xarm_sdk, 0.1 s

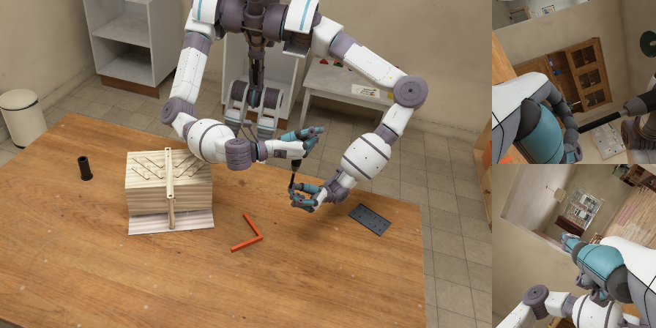R 547 343 435, -91 41 9, 41 91 3, 0, tips 85 117 98, 32 59 91, 7 51 81. L 625 316 225, 25 -92 30, -96 -27 -3, 0, tips 24 -50 133, 28 -66 135, 9 -55 82. Base. Camera 1587 381 1150, -74 -17 -65, -29 95 8
right.set_servo_cartesian([547.0, 343.2, 435.4, 17.8, -84.8, -42.0])
right.set_gripper_position(0)
right.move_thumb(85.0, 116.8, 98.4)
right.move_index(31.8, 59.4, 91.4)
right.move_middle(7.0, 51.4, 80.8)
left.set_servo_cartesian([625.2, 316.2, 225.5, -5.3, -72.3, 110.8])
left.set_gripper_position(0)
left.move_thumb(24.4, -50.0, 132.6)
left.move_index(28.0, -65.5, 135.0)
left.move_middle(8.9, -55.1, 81.7)
base.move(0.0, 0.0, 0.0)

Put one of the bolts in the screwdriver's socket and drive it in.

right.set_servo_cartesian([547.1, 343.3, 435.3, 20.0, -84.9, -44.1])
right.move_thumb(83.9, 117.2, 99.0)
right.move_index(31.8, 59.4, 87.4)
right.move_middle(7.2, 53.3, 76.9)
left.set_servo_cartesian([623.5, 316.0, 225.4, 6.4, -75.8, 99.5])
left.move_thumb(24.7, -52.1, 131.3)
left.move_index(28.3, -63.4, 133.7)
left.move_middle(8.9, -54.9, 81.5)
